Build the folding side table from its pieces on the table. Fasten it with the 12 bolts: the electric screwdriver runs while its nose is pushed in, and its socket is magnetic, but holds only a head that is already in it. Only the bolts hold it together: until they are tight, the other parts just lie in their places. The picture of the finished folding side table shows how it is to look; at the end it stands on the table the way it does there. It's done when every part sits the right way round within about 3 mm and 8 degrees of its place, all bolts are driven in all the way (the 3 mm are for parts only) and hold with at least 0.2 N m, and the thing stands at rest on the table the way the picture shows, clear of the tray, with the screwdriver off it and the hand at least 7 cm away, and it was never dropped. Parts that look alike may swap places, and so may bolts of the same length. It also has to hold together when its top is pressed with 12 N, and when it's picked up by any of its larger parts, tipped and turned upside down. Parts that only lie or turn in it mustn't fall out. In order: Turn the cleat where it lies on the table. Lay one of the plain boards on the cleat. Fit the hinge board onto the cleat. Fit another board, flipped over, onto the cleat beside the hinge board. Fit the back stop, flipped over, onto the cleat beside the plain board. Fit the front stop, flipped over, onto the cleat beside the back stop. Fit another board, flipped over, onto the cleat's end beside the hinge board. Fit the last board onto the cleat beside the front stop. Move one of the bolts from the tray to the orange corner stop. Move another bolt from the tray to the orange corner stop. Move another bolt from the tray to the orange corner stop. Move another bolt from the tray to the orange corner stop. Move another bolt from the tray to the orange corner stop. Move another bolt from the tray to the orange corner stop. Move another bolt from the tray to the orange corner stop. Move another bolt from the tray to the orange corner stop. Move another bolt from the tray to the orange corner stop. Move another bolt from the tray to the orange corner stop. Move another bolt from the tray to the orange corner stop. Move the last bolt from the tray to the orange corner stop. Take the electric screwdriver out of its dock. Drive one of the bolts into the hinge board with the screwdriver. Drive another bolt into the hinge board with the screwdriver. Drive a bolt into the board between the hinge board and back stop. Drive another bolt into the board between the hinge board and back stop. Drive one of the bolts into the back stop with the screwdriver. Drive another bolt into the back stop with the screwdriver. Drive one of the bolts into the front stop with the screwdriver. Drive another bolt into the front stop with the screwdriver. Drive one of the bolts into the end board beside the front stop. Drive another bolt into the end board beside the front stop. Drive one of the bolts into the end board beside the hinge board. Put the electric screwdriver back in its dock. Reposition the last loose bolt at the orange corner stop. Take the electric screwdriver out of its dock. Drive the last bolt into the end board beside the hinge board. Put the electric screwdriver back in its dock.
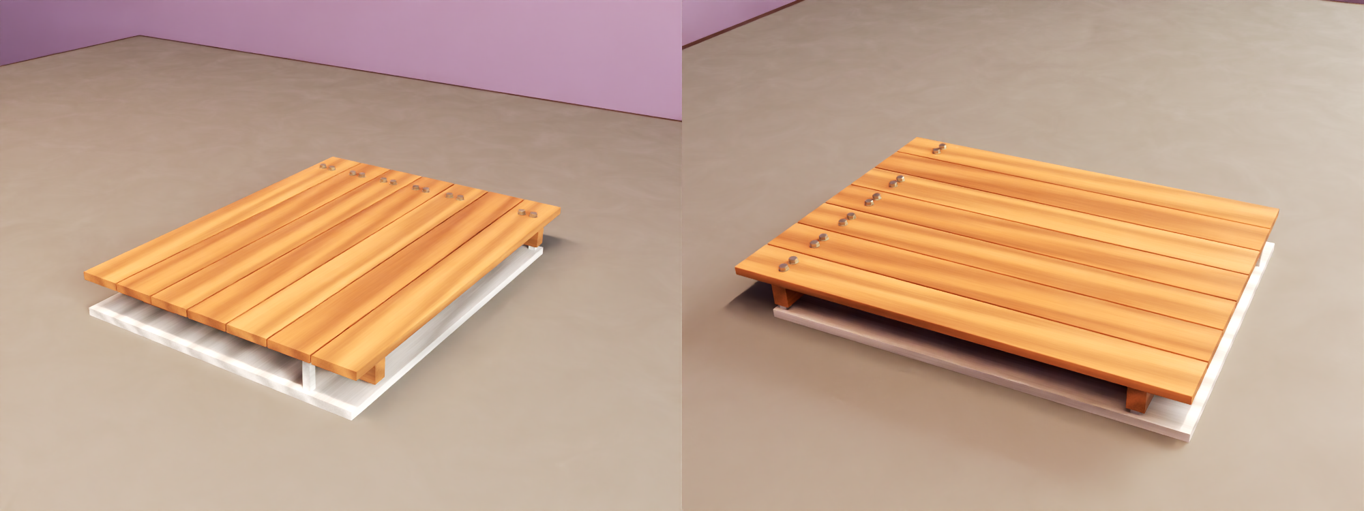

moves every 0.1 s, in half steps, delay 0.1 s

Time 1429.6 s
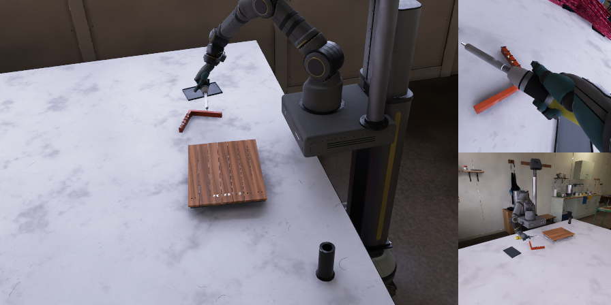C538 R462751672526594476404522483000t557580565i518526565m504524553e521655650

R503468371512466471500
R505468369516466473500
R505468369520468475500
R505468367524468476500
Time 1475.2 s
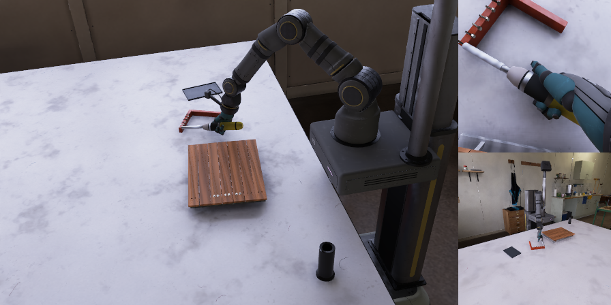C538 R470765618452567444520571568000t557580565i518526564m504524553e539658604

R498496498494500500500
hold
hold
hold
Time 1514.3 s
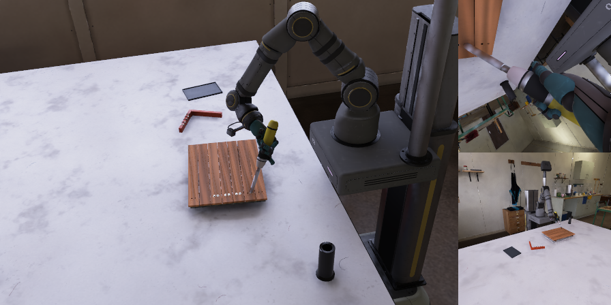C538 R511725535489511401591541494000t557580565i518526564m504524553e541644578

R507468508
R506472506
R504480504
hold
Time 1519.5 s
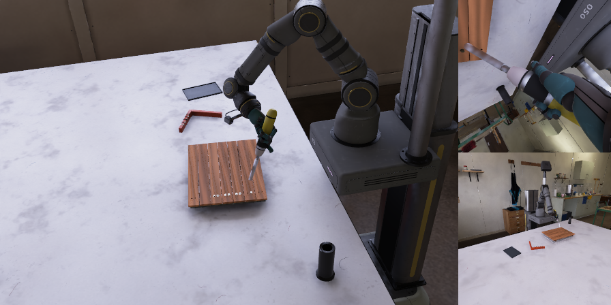C538 R510720541493521402591541503000t557580565i518526564m504524553e545641578

R469504578547480507500
R471508580549480507500
R472512582549478509500
R472516582549478509500
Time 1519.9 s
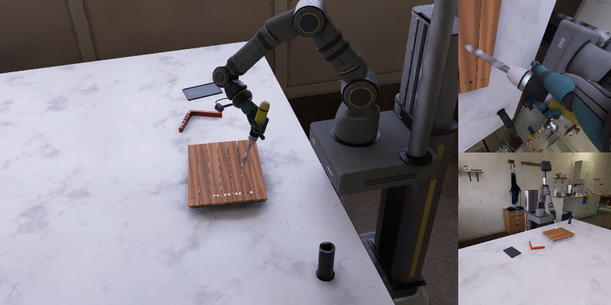C538 R506722555503546411588541524000t557580565i518526564m504524553e545641577

R470520584549478511500
R468522586549476513500
R468526588549476515500
R468530590549474517500
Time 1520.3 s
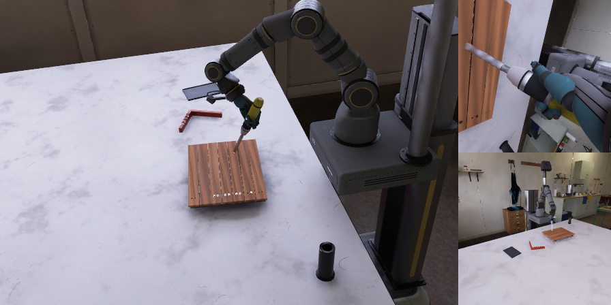C538 R501727569510567426581537545000t557580565i518526564m504524553e543642576

R468536592549472519500
R468538594550470521500
R465542599550468523500
R461544603550466525500
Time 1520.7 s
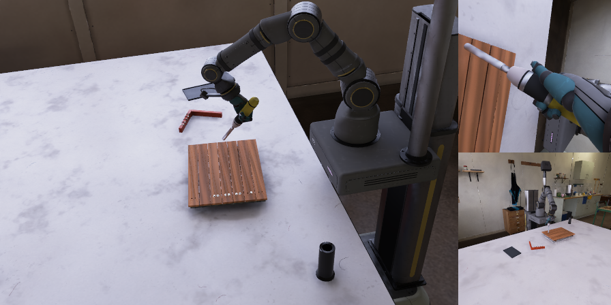C538 R497733584512584447570531565000t557580565i518526564m504524553e541644574

R459548609550462527500
R460548613548460529500
R462546617546456531500
R462544623544454531500
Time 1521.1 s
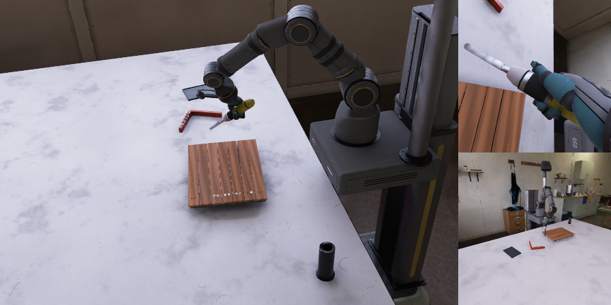C538 R491741602507596472551521583000t557580565i518526564m504524553e539646573

R462542623542452531500
R462542621538452529500
R463546605532456526500
R466550585523464520500
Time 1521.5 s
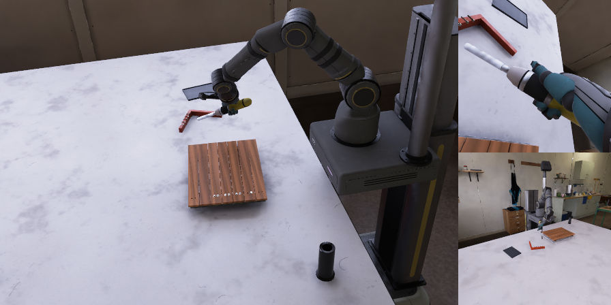C538 R485748621497600492527508596000t557580565i518526564m504524553e536648573

R472554556515476513500
R478552534509486507500
R485542517
R490530507
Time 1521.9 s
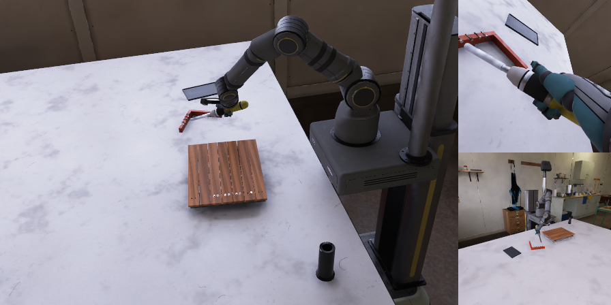C538 R481755628493600498517504599000t557580565i518526564m504524553e532652573

hold
hold
hold
hold
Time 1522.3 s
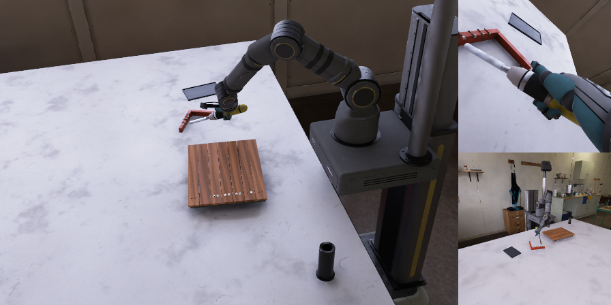C538 R480758628492600498516503599000t557580565i518526564m504524553e530655573

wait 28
R496500500
R492502501500500502500
R488502499
R486502499500498502500
R484502499
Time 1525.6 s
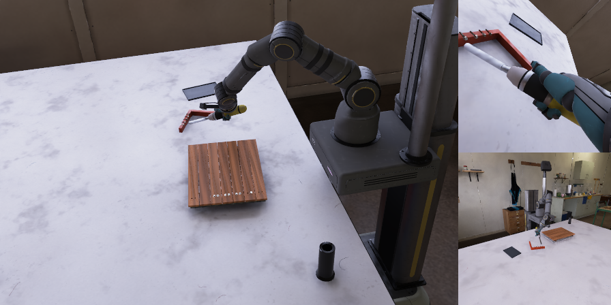C538 R479759628491600498516503599000t557580565i518526564m504524553e529656573

R484504501
R484504501
R484504503
R486500503
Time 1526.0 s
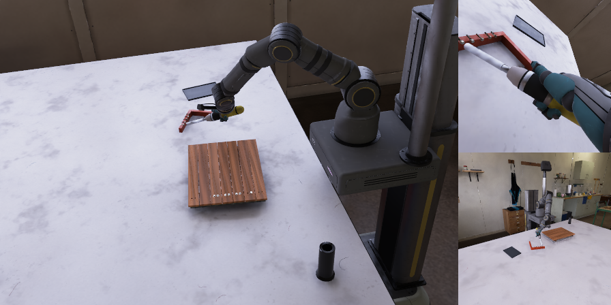C538 R476760628491600498515503599000t557580565i518526564m504524553e528658574

R488500503
R492498503
R492498503
R494498502
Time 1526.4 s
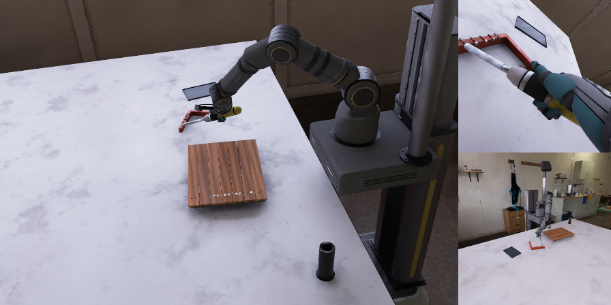C538 R474760629491600498515503599000t557580565i518526564m504524553e527659574

hold
R496498500
R496498500
R494498500
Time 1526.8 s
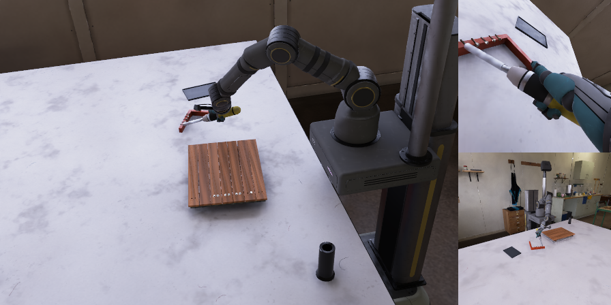C538 R474760629491600498515503599000t557580565i518526564m504524553e527659575

R500498500
hold
hold
hold
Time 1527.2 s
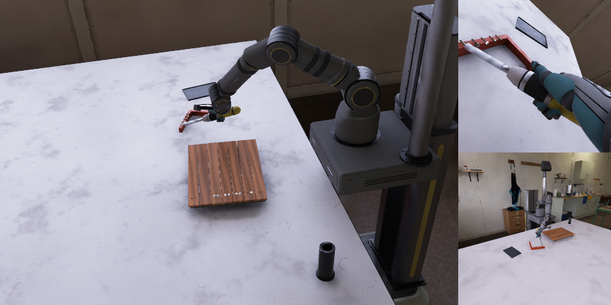C538 R474760629491600498515503599000t557580565i518526564m504524553e527660574

hold
hold
hold
hold
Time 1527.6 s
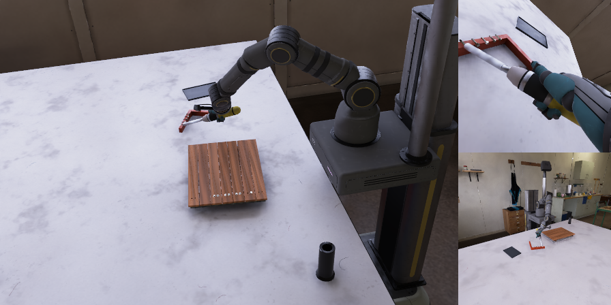C538 R474760629491600498515503599000t557580565i518526564m504524553e527660574

hold
hold
hold
hold
hold
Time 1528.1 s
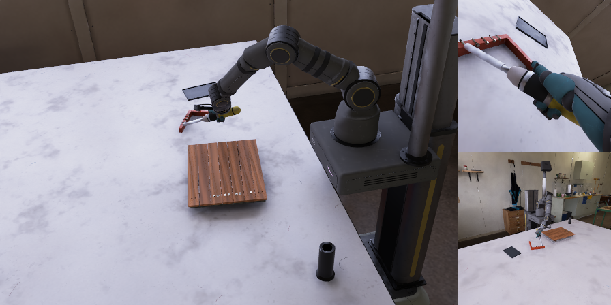C538 R474760629491600498515503599000t557580565i518526564m504524553e527660574

hold
hold
hold
hold
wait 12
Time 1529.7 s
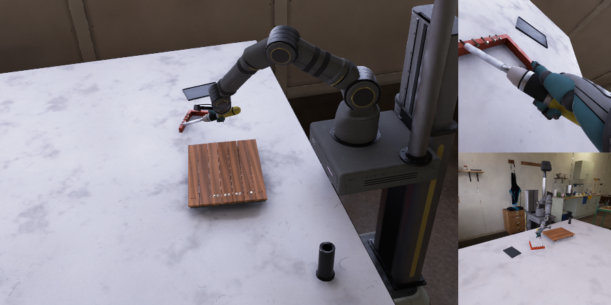C538 R474760629491600498515503599000t557580565i518526564m504524553e527660574

R500498500502500500500
R500498498
R500500498
R500500496
R500502498
R500502500
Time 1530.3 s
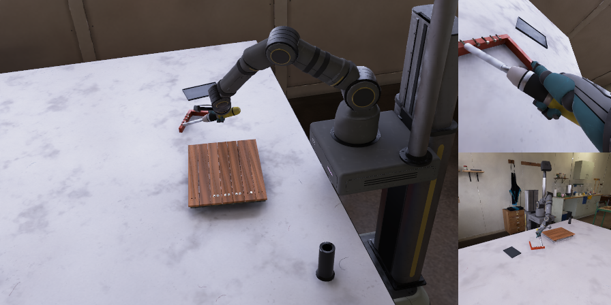C538 R474761629491600499515502599000t557580565i518526564m504524553e527660574

R500502502
R500502502
hold
hold
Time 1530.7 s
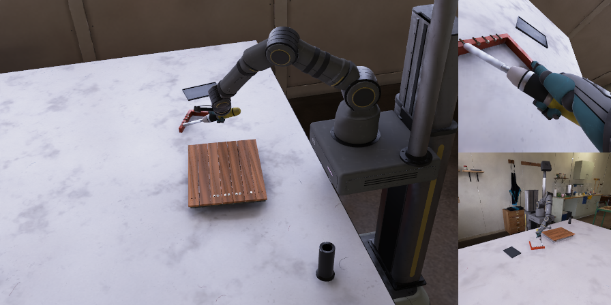C538 R474761629491600499515502599000t557580565i518526564m504524553e526660574

R500504500502500504500
R500516500505500514500
R502530500508500524500
R500540500508500530500
